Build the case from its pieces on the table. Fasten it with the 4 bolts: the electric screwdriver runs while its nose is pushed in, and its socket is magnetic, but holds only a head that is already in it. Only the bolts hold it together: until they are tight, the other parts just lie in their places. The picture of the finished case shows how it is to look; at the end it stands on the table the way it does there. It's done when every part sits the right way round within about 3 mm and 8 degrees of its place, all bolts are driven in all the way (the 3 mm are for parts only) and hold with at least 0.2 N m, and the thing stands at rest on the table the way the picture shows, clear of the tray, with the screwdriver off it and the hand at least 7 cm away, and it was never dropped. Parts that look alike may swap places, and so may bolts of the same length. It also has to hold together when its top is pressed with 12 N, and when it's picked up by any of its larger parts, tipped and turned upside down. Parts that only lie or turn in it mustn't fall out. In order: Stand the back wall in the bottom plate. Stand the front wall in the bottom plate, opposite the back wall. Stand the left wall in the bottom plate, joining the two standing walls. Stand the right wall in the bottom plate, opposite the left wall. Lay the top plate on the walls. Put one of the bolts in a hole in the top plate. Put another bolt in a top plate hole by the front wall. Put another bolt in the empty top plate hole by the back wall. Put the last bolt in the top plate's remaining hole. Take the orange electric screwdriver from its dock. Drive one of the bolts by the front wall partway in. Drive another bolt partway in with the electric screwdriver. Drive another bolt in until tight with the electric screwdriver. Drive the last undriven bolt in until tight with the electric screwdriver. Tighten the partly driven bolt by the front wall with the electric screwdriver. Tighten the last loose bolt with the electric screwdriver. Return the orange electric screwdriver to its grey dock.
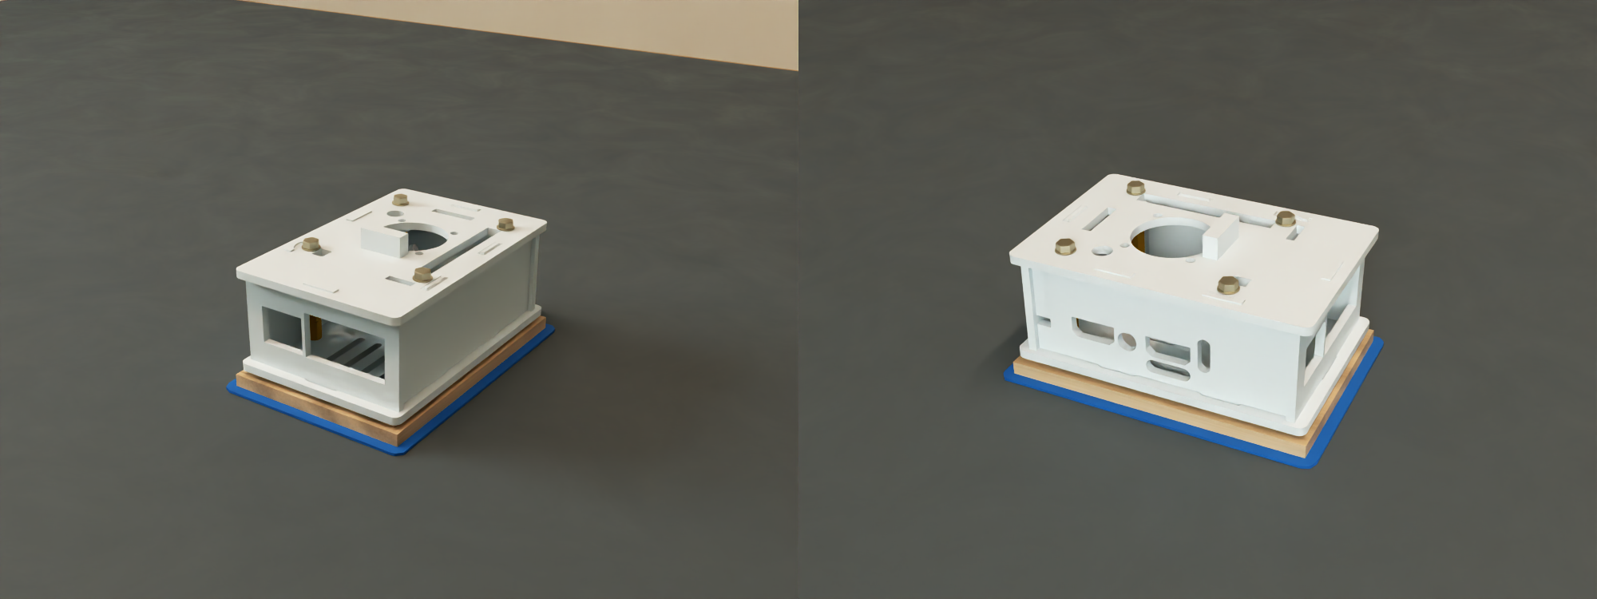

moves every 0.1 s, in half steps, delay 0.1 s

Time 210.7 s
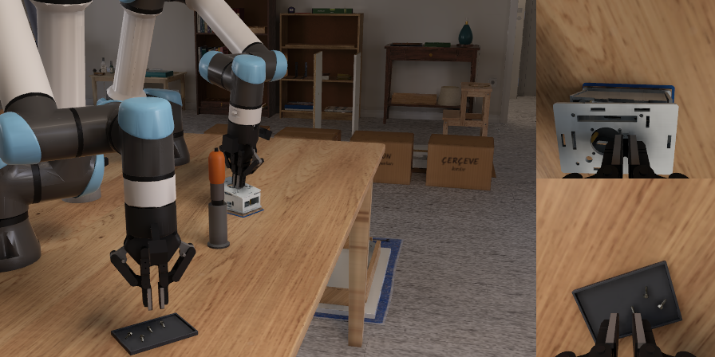C515 R455613490500600501404500474012 L480611649490599514576516437004

L500502500497500496500
L500502500498500498500
L502502502
L503502504
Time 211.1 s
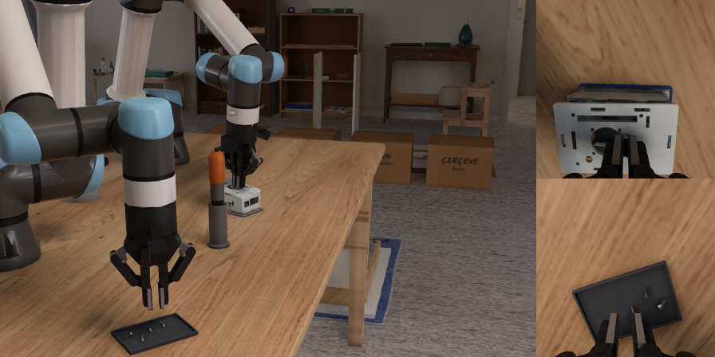C515 R455613490500600501404500474012 L480612649492599513576514437004

L503502506
L503502504498500500500
L500502502
hold
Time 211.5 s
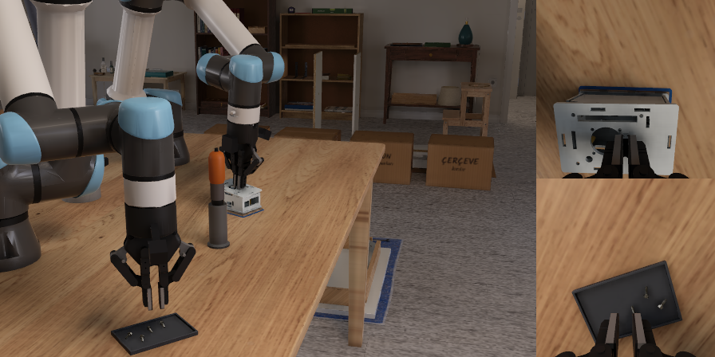C515 R455613490500600501404500474012 L481612650493599511576513437004

hold
hold
hold
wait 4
L500500502503500504500
